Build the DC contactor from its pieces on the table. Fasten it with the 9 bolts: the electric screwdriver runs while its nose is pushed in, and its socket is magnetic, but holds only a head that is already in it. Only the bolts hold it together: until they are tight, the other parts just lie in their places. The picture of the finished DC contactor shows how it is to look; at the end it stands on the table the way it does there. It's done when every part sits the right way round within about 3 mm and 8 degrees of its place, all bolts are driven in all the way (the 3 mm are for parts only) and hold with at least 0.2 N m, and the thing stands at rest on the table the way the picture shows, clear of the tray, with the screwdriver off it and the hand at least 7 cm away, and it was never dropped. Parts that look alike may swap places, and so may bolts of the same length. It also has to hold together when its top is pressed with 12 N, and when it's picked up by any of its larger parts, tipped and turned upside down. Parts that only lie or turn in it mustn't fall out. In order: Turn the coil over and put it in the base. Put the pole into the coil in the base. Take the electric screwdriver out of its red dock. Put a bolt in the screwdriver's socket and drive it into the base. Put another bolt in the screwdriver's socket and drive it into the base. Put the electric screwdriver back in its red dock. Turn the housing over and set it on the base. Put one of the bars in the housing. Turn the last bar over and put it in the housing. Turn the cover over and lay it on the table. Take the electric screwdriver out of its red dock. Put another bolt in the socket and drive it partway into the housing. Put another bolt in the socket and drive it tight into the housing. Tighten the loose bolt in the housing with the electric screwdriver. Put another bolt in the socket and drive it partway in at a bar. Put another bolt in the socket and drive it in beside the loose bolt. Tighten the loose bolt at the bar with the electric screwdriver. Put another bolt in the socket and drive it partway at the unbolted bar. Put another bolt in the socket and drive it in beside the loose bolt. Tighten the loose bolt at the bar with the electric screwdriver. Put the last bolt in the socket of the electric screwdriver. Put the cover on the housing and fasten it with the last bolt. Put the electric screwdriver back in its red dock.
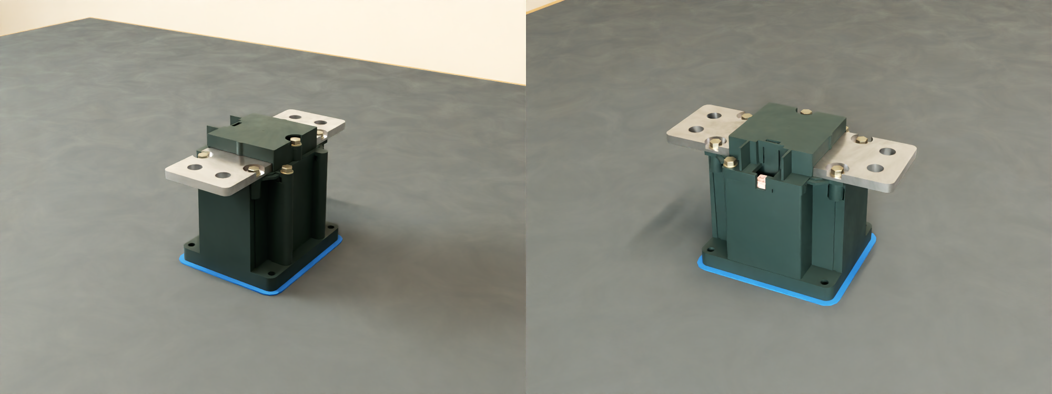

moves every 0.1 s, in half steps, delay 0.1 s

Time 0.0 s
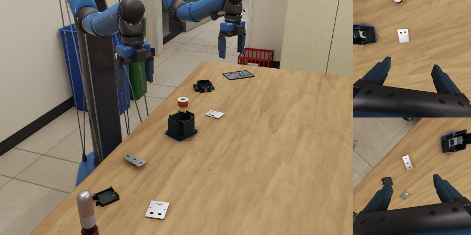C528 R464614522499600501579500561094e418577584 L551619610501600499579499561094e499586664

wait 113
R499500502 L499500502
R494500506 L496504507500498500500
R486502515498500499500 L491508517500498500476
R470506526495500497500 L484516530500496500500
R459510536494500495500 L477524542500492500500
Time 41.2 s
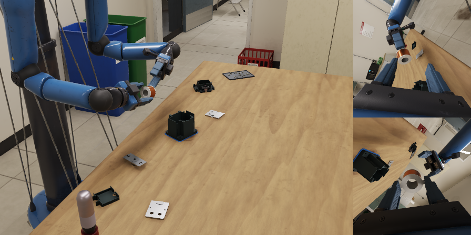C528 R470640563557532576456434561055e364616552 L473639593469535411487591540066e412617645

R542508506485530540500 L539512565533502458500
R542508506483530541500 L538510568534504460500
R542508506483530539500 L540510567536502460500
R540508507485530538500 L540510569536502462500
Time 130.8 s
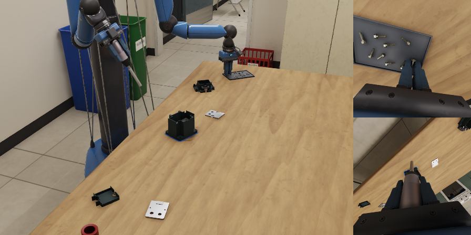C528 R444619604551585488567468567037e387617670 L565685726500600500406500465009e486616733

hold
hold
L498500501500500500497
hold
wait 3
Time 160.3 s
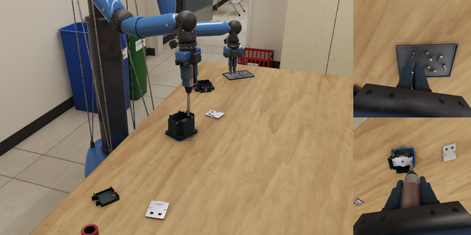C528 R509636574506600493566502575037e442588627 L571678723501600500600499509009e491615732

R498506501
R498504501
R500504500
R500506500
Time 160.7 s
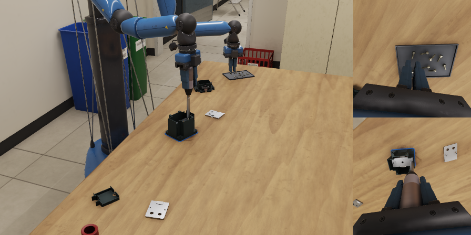C528 R509639574506600493566502575037e441588627 L571678723501600500600499509009e491615732

R500504500
R500504500
R500506500
R500498500
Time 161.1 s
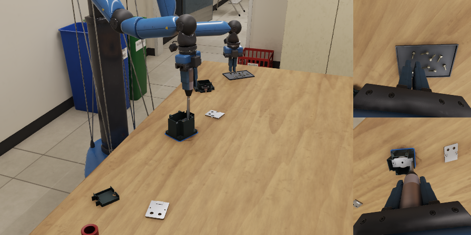C528 R509639574506600493566502575037e441588627 L570678723501600499600499509009e491615732

hold
hold
hold
hold
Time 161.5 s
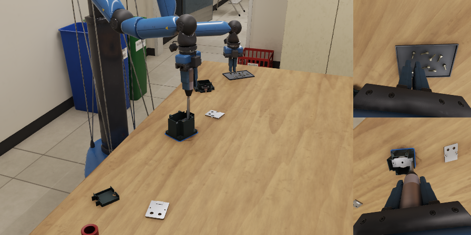C528 R509639574506600493566502575037e441588626 L571678723501600500600499509009e491615732

hold
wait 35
R500500500
R500506500
R500510500
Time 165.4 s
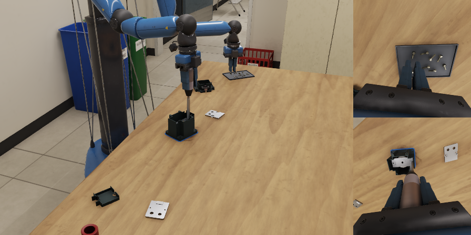C528 R509639574506600493566502575037e442588626 L571678723501600499600499509009e491615732

R500512500
R500512500
R500512500
R500514500
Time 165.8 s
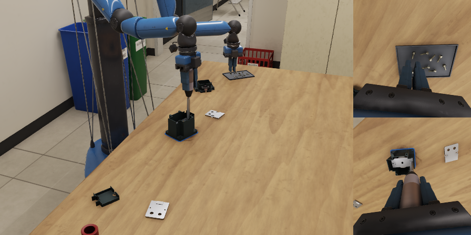C528 R509640574506600493566502575037e442588626 L570678723501600499600499509009e491615732

hold
R498512501
hold
hold
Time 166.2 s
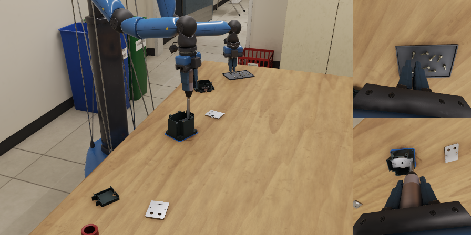C528 R509640574506600493566502575037e441588627 L570678723501600499600499509009e491615732

hold
hold
hold
hold
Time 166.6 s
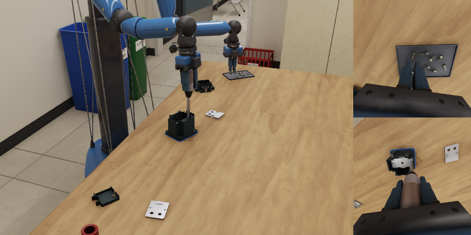C528 R509640574506600493566502575037e441588627 L570678723501600499600499509009e491615732

hold
hold
hold
hold
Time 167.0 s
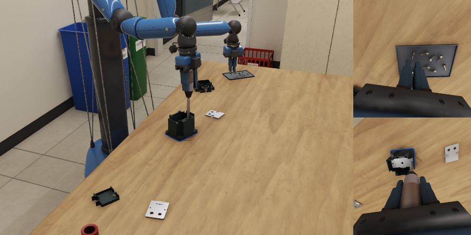C528 R509641574506600493566502575037e441588627 L570678723501600499600499509009e491615732

hold
hold
hold
hold
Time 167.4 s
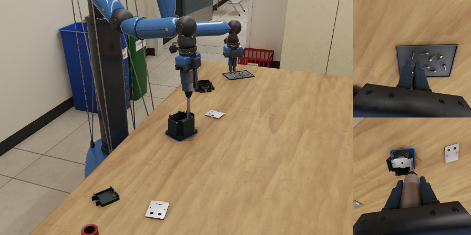C528 R509641574506600493566502575037e441588627 L570678723501600499600499509009e491615732

hold
hold
R498510501
hold
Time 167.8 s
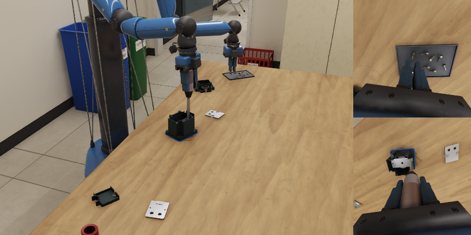C528 R509641574506600493566502575037e441588627 L570678723501600499600499509009e491615732

R498510501
hold
hold
hold
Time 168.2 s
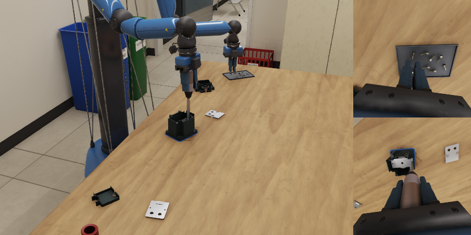C528 R509641574506600493566502575037e441588627 L570678723501600499600499509009e491615732

hold
hold
hold
hold
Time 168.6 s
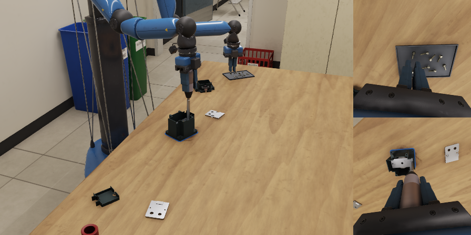C528 R509641574506600493566502575037e441588627 L570678723501600499600499509009e491615732

R500510500
hold
R501508502
hold
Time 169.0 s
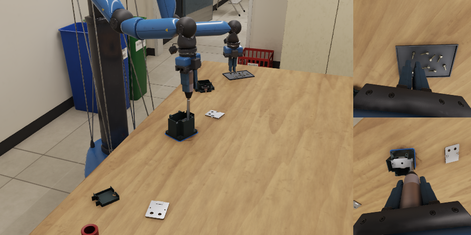C528 R509641574506600493565502576037e441588627 L570678723501600499600499509009e491615732

hold
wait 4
R500506500
R500502500
R498492501
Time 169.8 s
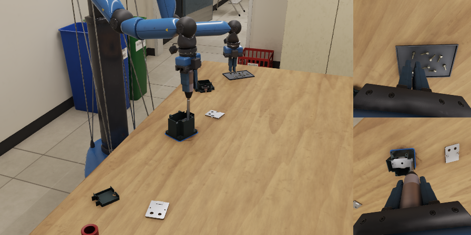C528 R509641574506600492566502576037e441588627 L570678723501600499600499509009e491615732

R498482501
R499466502
R499450502
R497446503
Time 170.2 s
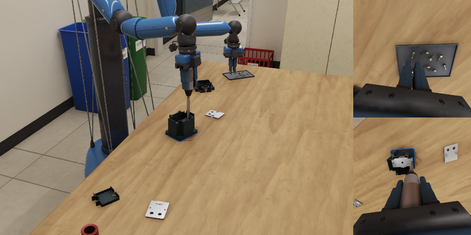C528 R509638574506600493566501575037e441588627 L571678723501600500600499509009e491615732

R496450501
R500462500
R502474499
R502486499
